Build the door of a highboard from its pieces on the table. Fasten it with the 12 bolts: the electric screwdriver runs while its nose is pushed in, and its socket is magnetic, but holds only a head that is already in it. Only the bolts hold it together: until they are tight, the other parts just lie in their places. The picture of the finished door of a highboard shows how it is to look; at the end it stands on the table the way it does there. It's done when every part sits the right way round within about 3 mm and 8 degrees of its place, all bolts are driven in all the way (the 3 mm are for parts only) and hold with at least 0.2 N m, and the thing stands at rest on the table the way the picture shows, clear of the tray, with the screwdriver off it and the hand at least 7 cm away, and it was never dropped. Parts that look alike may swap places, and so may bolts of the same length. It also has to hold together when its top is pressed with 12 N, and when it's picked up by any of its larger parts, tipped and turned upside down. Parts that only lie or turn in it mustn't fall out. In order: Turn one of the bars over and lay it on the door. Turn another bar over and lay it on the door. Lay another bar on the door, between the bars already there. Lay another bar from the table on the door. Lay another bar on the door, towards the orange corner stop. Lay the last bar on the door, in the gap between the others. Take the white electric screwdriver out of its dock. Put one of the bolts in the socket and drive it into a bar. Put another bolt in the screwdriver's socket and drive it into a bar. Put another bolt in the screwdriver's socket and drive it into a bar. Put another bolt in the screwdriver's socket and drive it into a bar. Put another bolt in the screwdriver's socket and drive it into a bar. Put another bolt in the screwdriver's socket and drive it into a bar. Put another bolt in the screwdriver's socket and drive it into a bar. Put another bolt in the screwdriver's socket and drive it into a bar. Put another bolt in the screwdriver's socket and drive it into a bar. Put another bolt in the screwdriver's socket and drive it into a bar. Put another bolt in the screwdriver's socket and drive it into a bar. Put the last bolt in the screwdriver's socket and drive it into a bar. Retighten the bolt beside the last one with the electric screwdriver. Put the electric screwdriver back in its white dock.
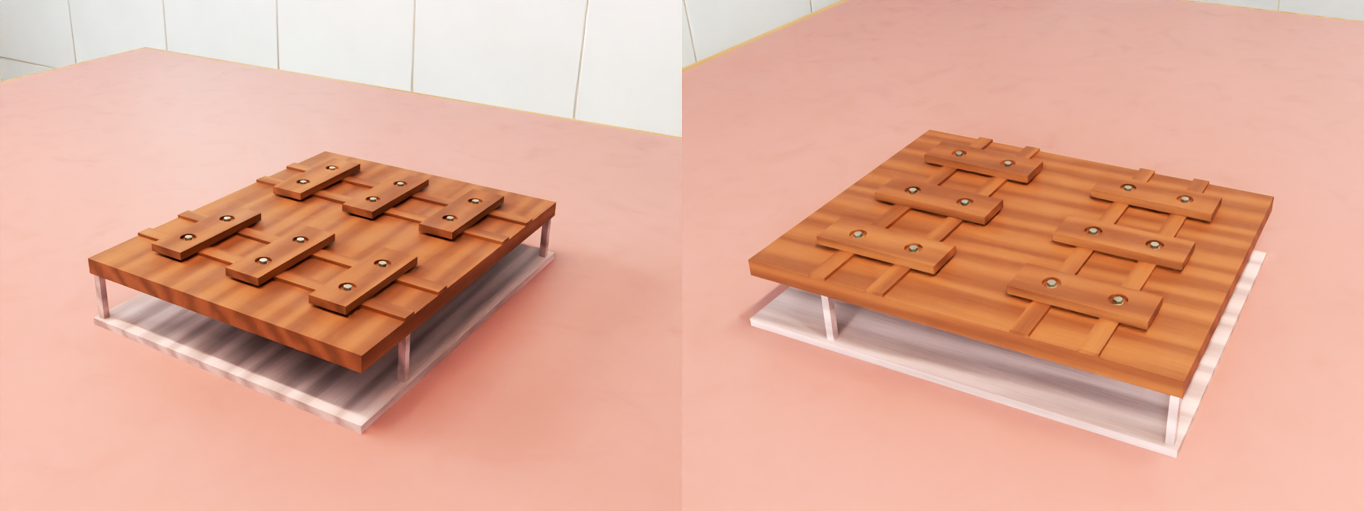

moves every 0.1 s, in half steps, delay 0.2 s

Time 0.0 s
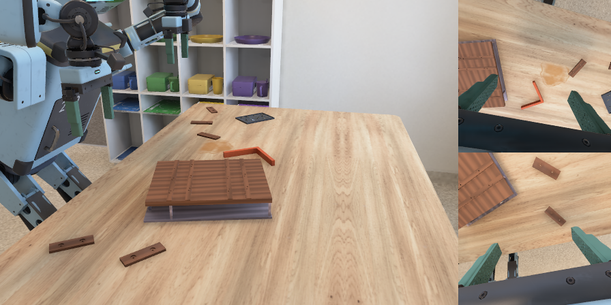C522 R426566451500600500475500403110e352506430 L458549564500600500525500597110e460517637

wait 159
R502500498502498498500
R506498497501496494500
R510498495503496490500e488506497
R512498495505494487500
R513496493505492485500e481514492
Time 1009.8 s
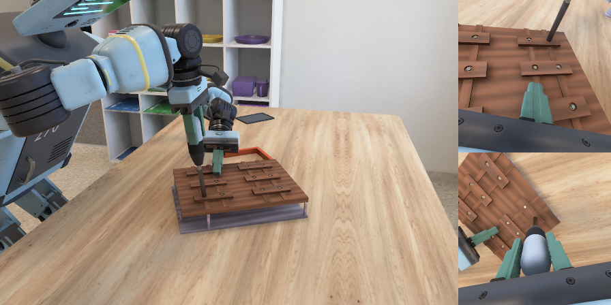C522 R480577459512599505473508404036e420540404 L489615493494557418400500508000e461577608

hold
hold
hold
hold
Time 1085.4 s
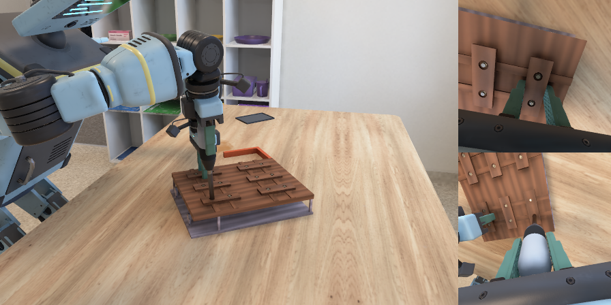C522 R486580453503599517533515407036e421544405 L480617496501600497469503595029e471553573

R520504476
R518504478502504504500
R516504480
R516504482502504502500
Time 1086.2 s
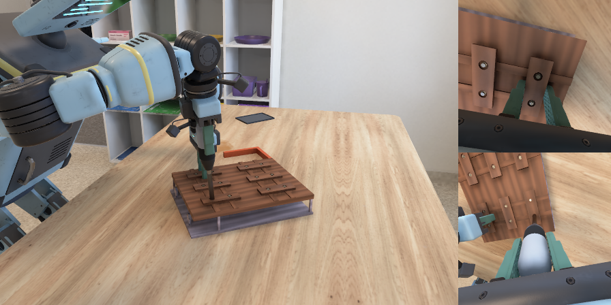C522 R486580453505599516532514406036e420544404 L480617496501600497469503595029e471553573

hold
R515502486500502504500
hold
hold
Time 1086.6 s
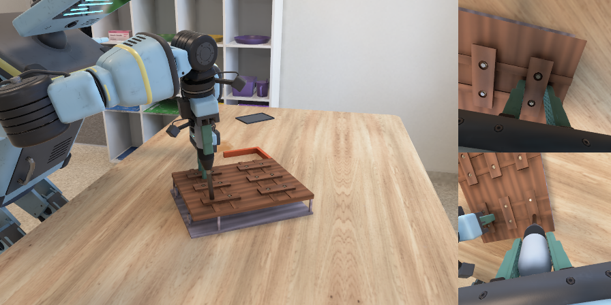C522 R485580453507599515532513406036e420544403 L480617496501600498469503595029e471553573

hold
hold
hold
hold
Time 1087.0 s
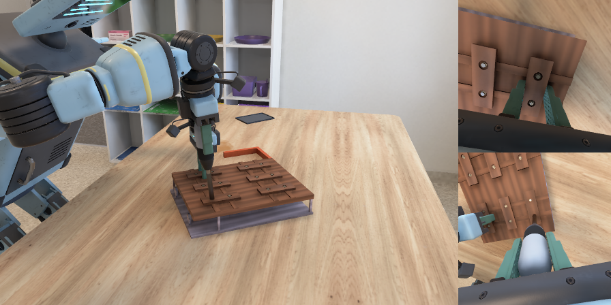C522 R485580453507599515532512406036e420543403 L480617496501600498469503595029e471553573

hold
hold
L500556524
L500554524
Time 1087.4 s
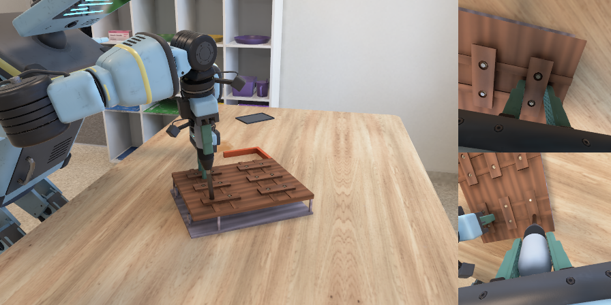C522 R485580453507599515532512406036e420543403 L480617496501600498469503595029e471553573

hold
L501552526
hold
hold
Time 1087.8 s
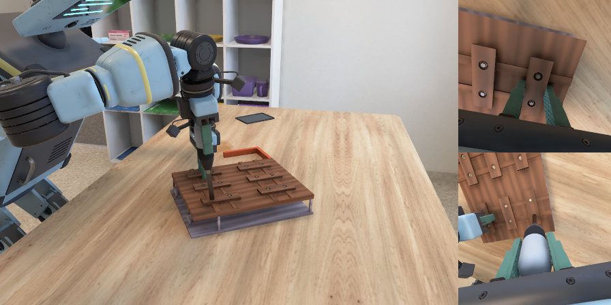C522 R485580453507599515532512406036e420543403 L480617496501600498469503595029e471552573

hold
hold
hold
hold
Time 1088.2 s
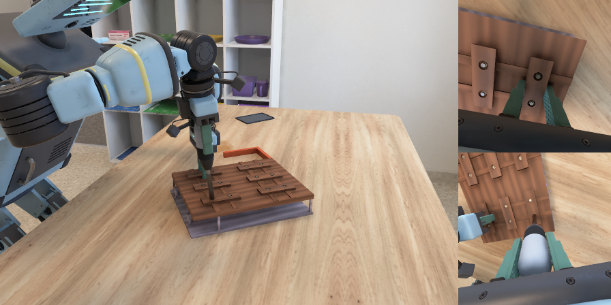C522 R485580453507599515532512406036e420543403 L480617496501600498469503595029e471552573

hold
hold
hold
hold
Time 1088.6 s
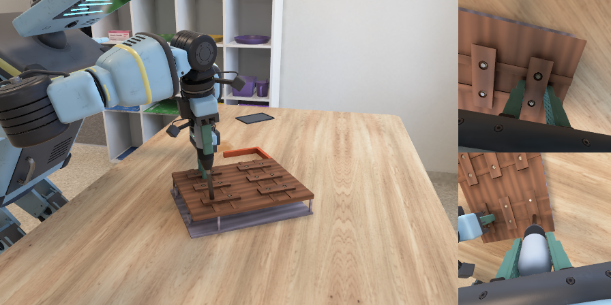C522 R485580453507599515532512406036e420543403 L480617496501600498469503595029e471552573

hold
hold
hold
hold
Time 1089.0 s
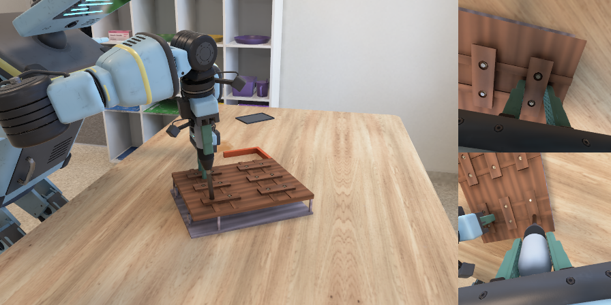C522 R485580453507599516532513406036e420543403 L480617496501600498469503595029e471552573

hold
hold
hold
R511504485
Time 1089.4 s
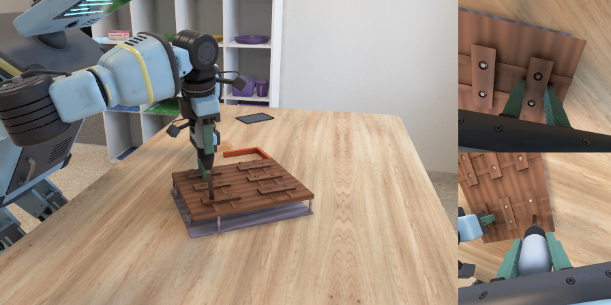C522 R486579453506599515532512406036e420543404 L480617496501600498469502595029e471552573

R509504487500502502500
R505504489
R505504489498502502500
R503504492
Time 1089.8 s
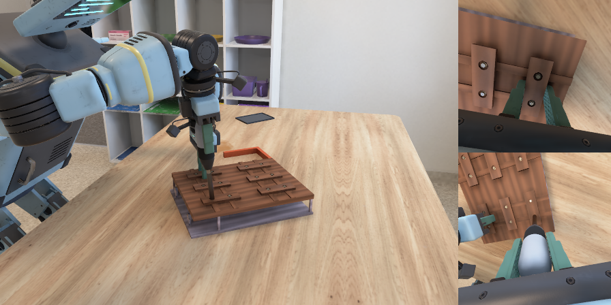C522 R485579454507599515532511406036e420543403 L480617496501600498469502595029e471552573

R503504492498502502500
R503504494498502502500
R503502494
R503502494
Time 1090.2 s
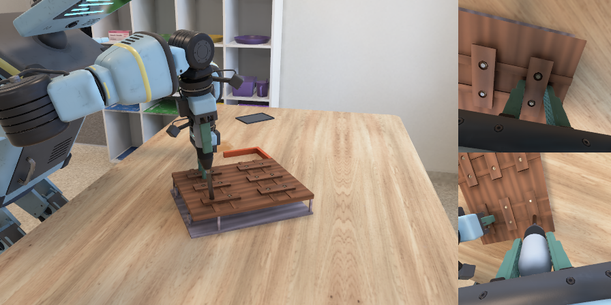C522 R484579454509599513532510406036e419543402 L480617496501600498469502595029e471552573

R507504493
hold
R506498501500500500500 L504502500500500500500
R505500508
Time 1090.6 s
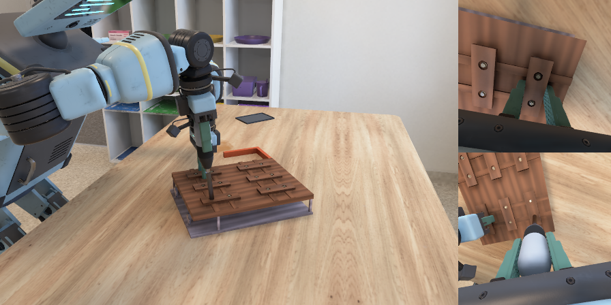C522 R484579454509599513531510406036e419543402 L480617496501600498469502595030e471552573

hold
hold
hold
hold
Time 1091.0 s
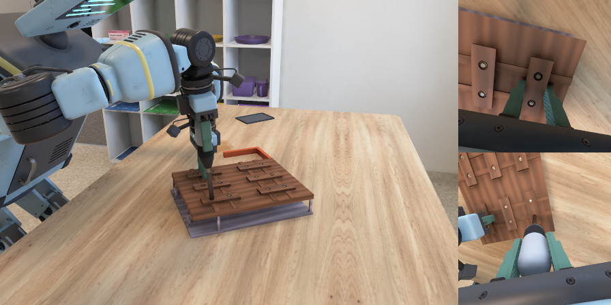C522 R485579455508599512532508405036e420542403 L480617496500600498469502595029e471552573

hold
hold
hold
hold
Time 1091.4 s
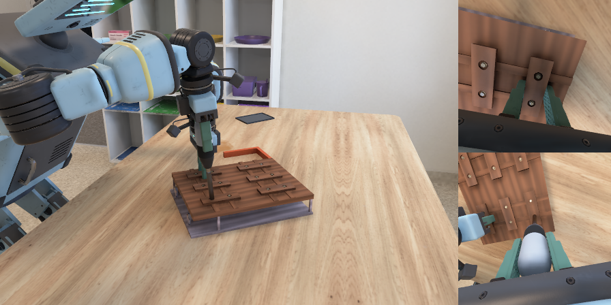C522 R485579455508599512532509405036e420542403 L480617496500600498469502595029e471552573

hold
hold
hold
hold
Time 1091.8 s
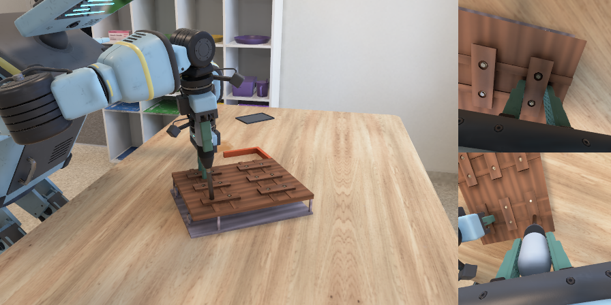C522 R485579455508599512532509405036e420542403 L481617496500600498469502595029e471552573

hold
hold
hold
hold
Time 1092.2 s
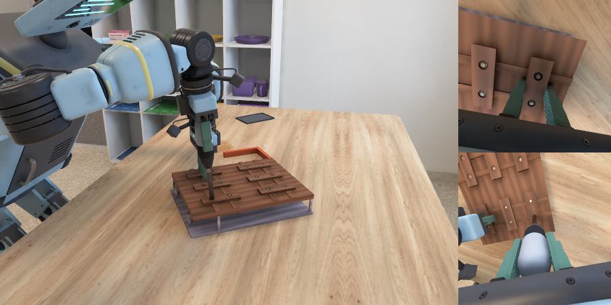C522 R485579455509599512531509405036e420542403 L481617496500600498469502595029e471552573

hold
hold
hold
hold
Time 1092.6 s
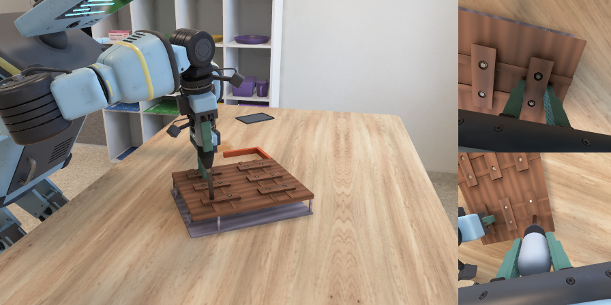C522 R485579455509599512531509405036e420542403 L481617496500600498469502595029e471552573

hold
hold
hold
hold
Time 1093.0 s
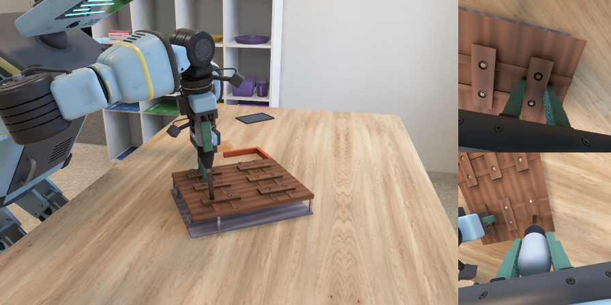C522 R485579455509599512531509405036e420542403 L481617496500600498469502595029e471552573

hold
hold
hold
hold
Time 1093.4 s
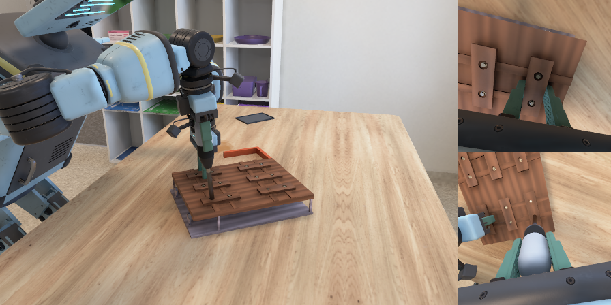C522 R485579455509599512531509405036e420542403 L481617496500600498468502595029e471552573

hold
hold
hold
hold
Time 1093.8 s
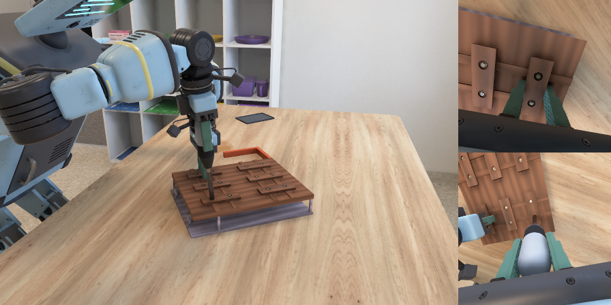C522 R485579455509599512531509405036e420542403 L481617496500600498468502595029e471552573

hold
hold
hold
hold
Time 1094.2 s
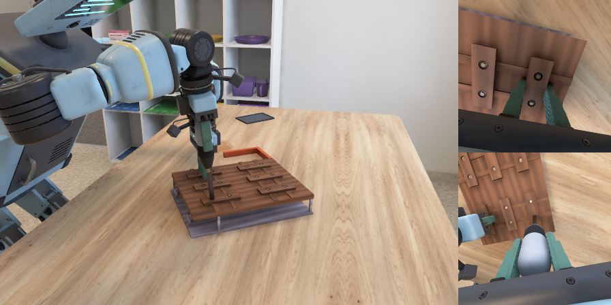C522 R485579455509599512531509405036e420542403 L481617496500600498468502595029e471552573

hold
hold
hold
hold
